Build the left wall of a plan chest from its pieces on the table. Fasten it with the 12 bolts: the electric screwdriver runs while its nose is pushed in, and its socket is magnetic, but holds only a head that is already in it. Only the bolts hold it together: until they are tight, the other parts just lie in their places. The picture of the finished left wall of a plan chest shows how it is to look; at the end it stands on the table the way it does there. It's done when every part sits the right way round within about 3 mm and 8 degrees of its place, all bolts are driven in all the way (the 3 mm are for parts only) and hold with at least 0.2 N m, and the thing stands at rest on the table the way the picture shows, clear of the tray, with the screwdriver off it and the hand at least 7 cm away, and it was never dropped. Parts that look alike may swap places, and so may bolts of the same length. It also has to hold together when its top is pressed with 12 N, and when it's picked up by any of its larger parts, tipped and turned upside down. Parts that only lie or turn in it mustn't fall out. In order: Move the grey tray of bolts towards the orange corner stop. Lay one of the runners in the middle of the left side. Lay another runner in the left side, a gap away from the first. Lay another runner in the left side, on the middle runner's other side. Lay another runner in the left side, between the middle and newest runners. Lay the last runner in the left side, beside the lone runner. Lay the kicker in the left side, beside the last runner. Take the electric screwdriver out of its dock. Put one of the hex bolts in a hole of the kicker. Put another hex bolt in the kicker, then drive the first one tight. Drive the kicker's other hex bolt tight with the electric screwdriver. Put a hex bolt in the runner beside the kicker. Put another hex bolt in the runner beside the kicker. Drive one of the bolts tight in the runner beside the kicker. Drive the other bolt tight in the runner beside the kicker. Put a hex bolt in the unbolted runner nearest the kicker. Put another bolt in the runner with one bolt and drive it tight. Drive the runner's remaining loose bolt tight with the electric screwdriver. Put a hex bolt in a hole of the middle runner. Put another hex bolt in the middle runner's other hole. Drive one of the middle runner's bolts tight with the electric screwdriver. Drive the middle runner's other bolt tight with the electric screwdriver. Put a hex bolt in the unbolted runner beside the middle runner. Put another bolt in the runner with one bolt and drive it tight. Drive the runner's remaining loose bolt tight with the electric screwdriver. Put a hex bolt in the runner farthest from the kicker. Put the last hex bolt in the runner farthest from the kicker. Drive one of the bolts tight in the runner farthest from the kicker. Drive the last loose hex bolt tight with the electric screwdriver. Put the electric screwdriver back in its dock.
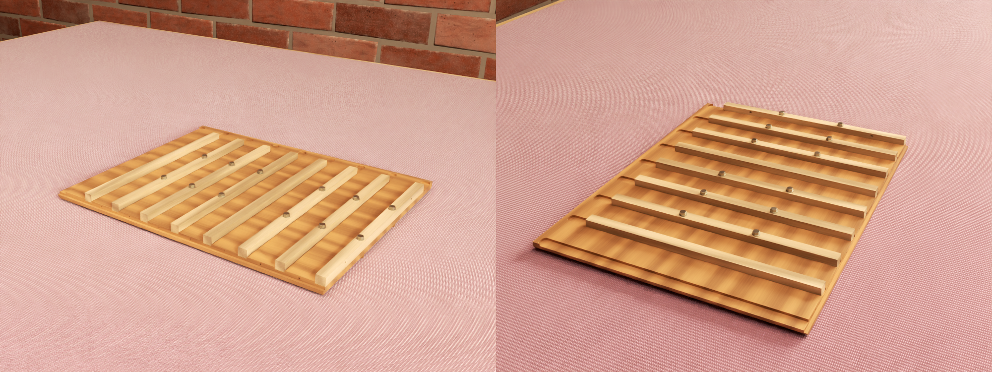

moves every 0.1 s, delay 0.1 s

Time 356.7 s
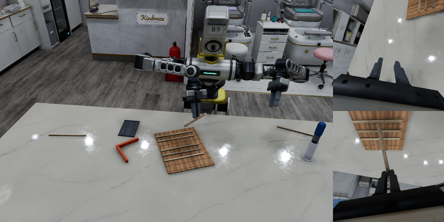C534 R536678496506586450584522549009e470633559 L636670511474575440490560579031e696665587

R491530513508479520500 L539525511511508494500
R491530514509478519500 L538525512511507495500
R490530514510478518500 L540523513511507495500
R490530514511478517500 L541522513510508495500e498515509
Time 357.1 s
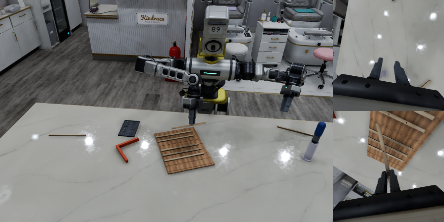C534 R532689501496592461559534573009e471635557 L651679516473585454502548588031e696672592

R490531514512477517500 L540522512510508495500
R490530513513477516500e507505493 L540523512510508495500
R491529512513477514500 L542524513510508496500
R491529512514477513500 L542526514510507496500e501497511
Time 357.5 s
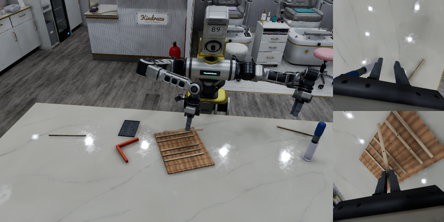C534 R527704508482595476516527595009e474639553 L671690522474593473518532593031e695678597

R490529512514477512500 L541527513510507496500
R491527511513479510500 L539527512510508497500e502488507
R493525510512483509500 L539527512510508497500
R495523507510487507500 L538528512510508497500
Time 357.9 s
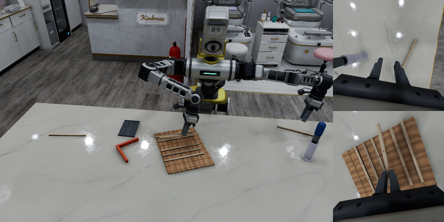C534 R523716513472595488483507598009e477643550 L688702528475596491530517594031e695674601

R496522503506491504500 L536528512509508498500
R497518502503495502500 L533527511508507498500
R500513501501498501500 L529526509507506498500
R501509500 L523525506506504498500
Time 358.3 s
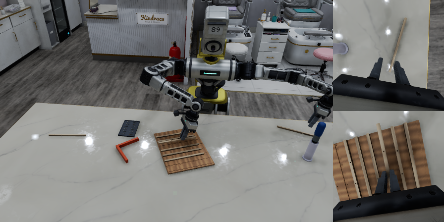C534 R522724514469595492473500596009e479648548 L703714533477597505540504591031e696671598

R500505499 L516524504504503499500
R500502500 L509520502502502499500
L505516500
L502511499
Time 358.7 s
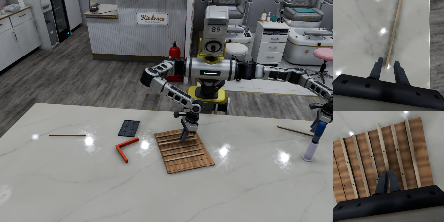C534 R522726514469595492474500596009e479648548 L708723534478597510543500590031e696669596

L501506500
L501502500
hold
hold
hold
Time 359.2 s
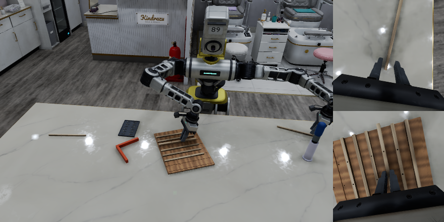C534 R522726514469595492474500596009e479648548 L708725534479597510543500590031e696669596

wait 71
R500502500498499499500
R501504500495499498500
R501504501495499498500
R501504500497500498500
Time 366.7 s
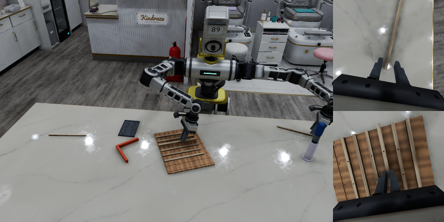C534 R523727514471595487473505596009e478649549 L708725534479597510543500590031e696669596

R501504501499500499500
R500503501
R500501502
R500500503502500501500
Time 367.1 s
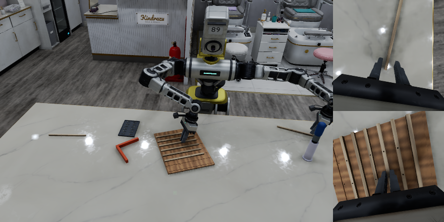C534 R523728514472595485473507596009e477649549 L708725534479597510543500590031e696669596

R500501502504500501500
R500502501506500501500
R500502500505500501500
R500502499
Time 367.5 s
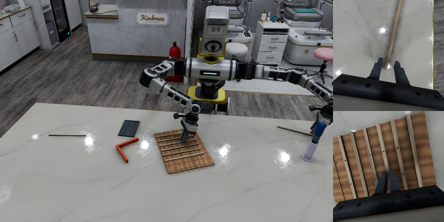C534 R523728514470595491473501596009e479650548 L708725534479597510543500590031e696669596

hold
hold
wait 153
L500502499
L501505499
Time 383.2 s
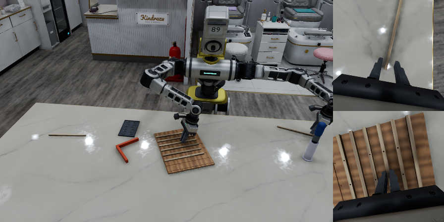C534 R523728514470595492473500596009e479650548 L708725534479597510543500590031e696669596

L501508500
L500510499e500503499
Re502498499 L499510499
L499509499e500502499
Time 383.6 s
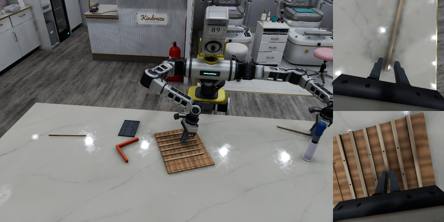C534 R523728514470595492473500596009e479650548 L708729534479597510543500590031e696669596

L499507499
R500502500500500500514 L500504499500500500468
R500502500500500500511 L500501499
hold
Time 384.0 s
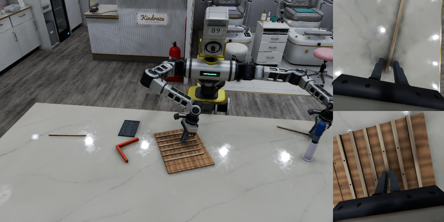C534 R523729514470595492473500596020e479650548 L708731534479597510543500590008e696670595

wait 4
L500499500
L500496500
L500490500
L499483500
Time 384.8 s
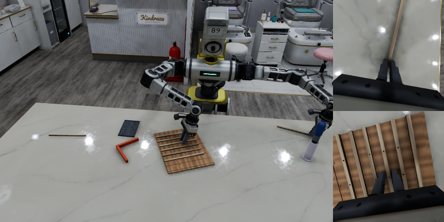C534 R523729514470595492473500596020e479650548 L708730533479597510543500590007e696670596

L493478500501498501500
L487477499502497502500
L479480499504495503500
L471484500505493504500
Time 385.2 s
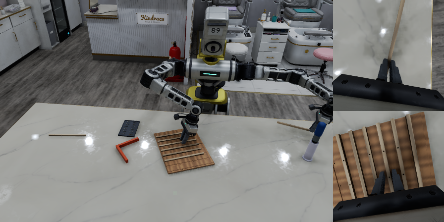C534 R523729514470595492473500596020e479650548 L704721533477597511540499592007e696669596

L462489499506491505500
L454494498507489506500
L451497498508488506500
L451497498509488506500
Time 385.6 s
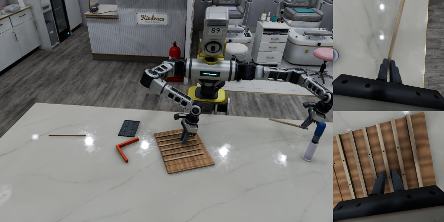C534 R523729514470595492473500596020e479650548 L686716533468593516526492596007e696668595

L452498498509488507500
L452499497509489507500
R500499500 L450499496509489506500
R500497500 L448498495510489505500
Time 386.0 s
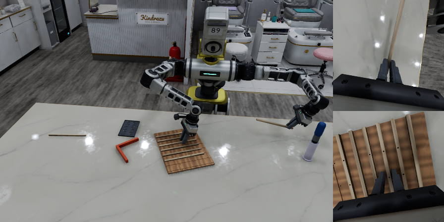C534 R523729514470595492473500596020e479650548 L665716531457587522511481597007e696666590

R500490500 L448497494510489505500
R501484500500499499500 L448497494510489506500e496489478
R508478499498497498500 L449497493511489506500
R515474497496494496500 L450497492512489505500e493488472
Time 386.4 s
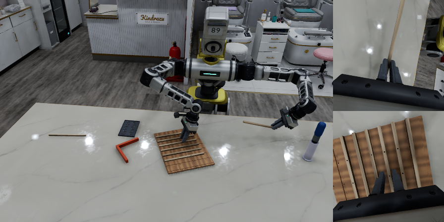C534 R524723514471595491471501596020e479646549 L643714529446580528497466594007e694662580

R524473496494490493500 L451496490512489505500
R532472494491487490512 L451495489512490505500e488489469
R539473492489484488500 L451496489512490504500
R544474490487482487500 L451496487512490504500e483490466
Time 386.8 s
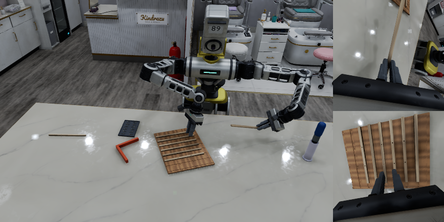C534 R536711512485596476457515589032e478640550 L621712525437570533486448584007e689658566

R545477490486482487500 L450495488513491504500
R544478491486482488500 L450492488513491504500
R538481493487485490500 L451493487513491504500e476497469
R531483496489488492500e503501501 L453496486513492504500
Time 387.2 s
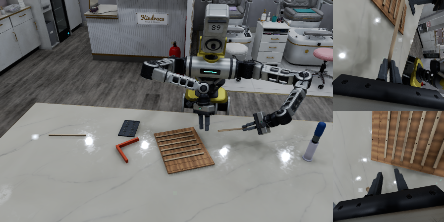C534 R555701508512589457441541569032e480640549 L599710520428559537479431569007e680655552

R521487498492491494500 L460497486511493503500
R514490499494494496500 L467497489509494503500
R507497500497497498500 L477499492507496502500
R502499500 L486500495505497501500
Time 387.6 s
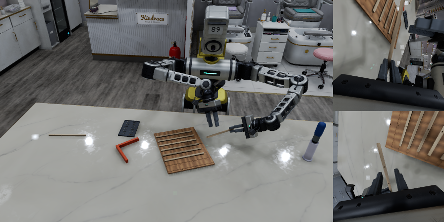C534 R563696507524583449437553556032e480640550 L583708515423549540477420555007e671656542

L493501497
hold
hold
hold
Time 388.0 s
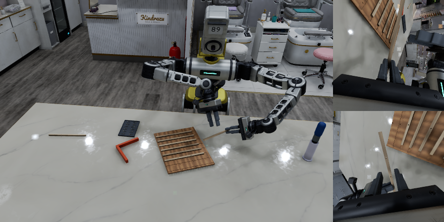C534 R563696507524583449437553556032e480640550 L580709514422548540476418552007e670657541

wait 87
R501503498
R502508496
R503513493
R505516491
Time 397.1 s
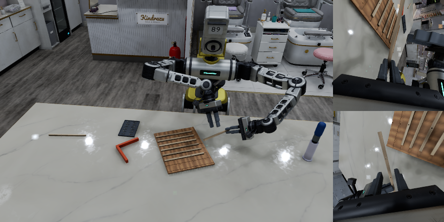C534 R564698506524583449437553556032e481641549 L580709514422548539476418552007e670657541

R505516490
R504513491
R502508494500501500500
R501504497500501500468
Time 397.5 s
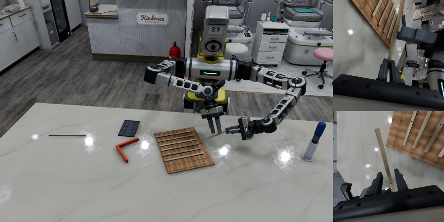C534 R566704502524583449437553556032e484645546 L580709514422548539476418552007e670657541

R501502499
hold
hold
R500500500 L499499500500500500524
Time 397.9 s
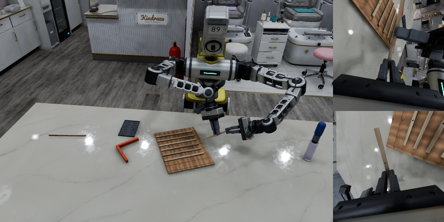C534 R566705501524583449437553557008e484645546 L580709514422548539476418552007e670657541

hold
hold
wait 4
L502499500
L505498499
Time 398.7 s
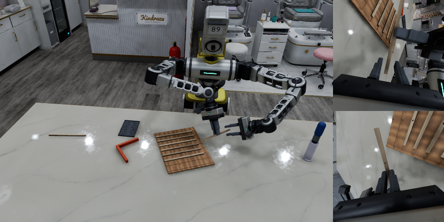C534 R566705501524583449437553557008e484645546 L580708514422548539476418552031e670656541

L510494496
L515491492
R497501499502500500500 L516490491
R493502496504502500500 L516491491
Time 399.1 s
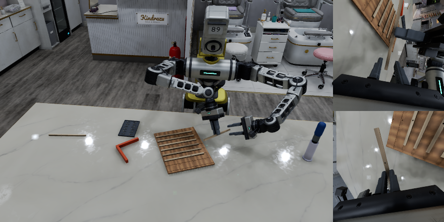C534 R566705501524583449437553557008e484645546 L585706511422548539476418552031e672656543

R487504491506504500500 L513492492
R480507487509506500500 L510494495
R472510482513509501500 L505496498
R466512478515511501500 L502499499
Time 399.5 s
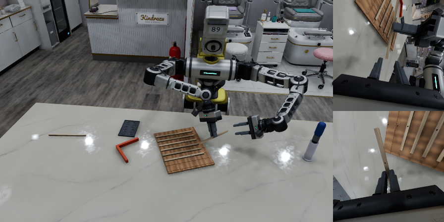C534 R559708497520588458442545567008e482648547 L590702509422548539476418552031e673655544

R464513476516512502500
R462513475517513503500
R463514475517514504500
R463514474516514504500
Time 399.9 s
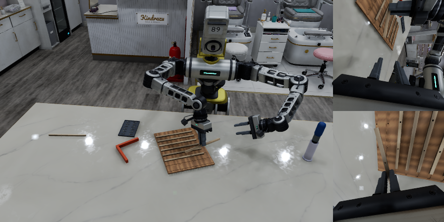C534 R543713486511597479455524586008e484652545 L591702509422548539476418552031e673655544

R467515477513512504500
R472516481511510504500
R479517487508507504500
R486517492505505503500
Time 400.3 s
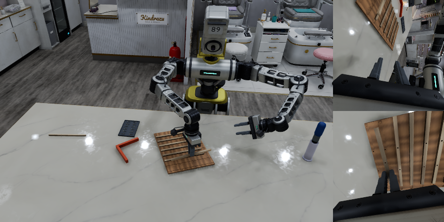C534 R529720477503600498470503595008e495659541 L591702509422548539476418552031e673655544

R491515496
R496511499500501501500
R499507500
R500504500
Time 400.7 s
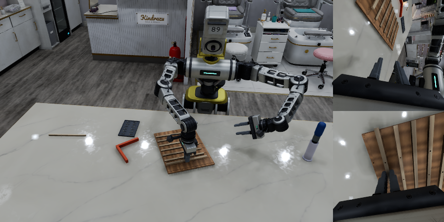C534 R526726476501600501473500596008e497661540 L591702509422548539476418552031e673655544

hold
hold
hold
hold
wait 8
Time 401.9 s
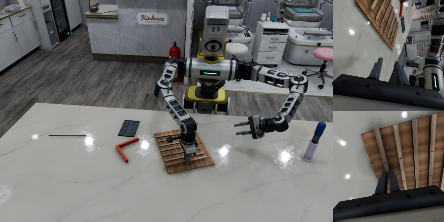C534 R526727476501600500473500596008e496662540 L591702509422548539476418552031e673655544

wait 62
R500502499497500499500
R500505499493500499500
R500505500494500499500
R501504500
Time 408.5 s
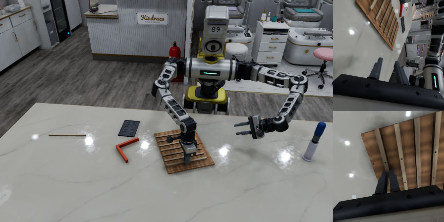C534 R526728476502600494473507596008e492662542 L591702509422548539476418552031e673655544

R500504501
R499503502
R499503503501500500500
R499503504503500500500
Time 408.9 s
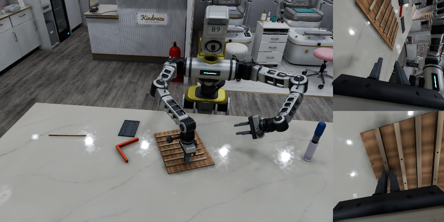C534 R527729476502600493473508596008e491662542 L591702509422548539476418552031e673655544

R499504503505500501500
R499504501506500502500
R500503501505500502500
R500504500502500501500
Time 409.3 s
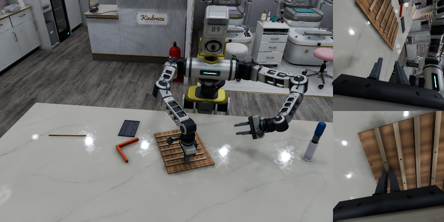C534 R526729476501600500473500596008e496663541 L591702509422548539476418552031e673655544

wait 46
L500500500
hold
hold
hold
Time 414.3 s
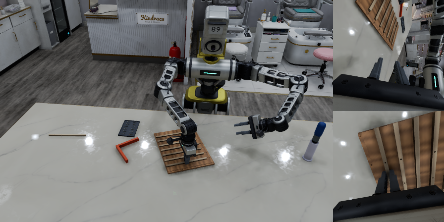C534 R526729476500600500473500596008e496663541 L591702509422548539476418552031e673655544

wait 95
R500504500500500500514
R500504500500500500512
hold
hold
hold
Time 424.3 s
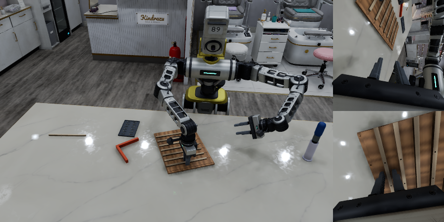C534 R526730476500600500473500596020e496663541 L591702509422548539476418552031e673655544

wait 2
R500499499
R499496500
R498489501
R497483502
R492480504
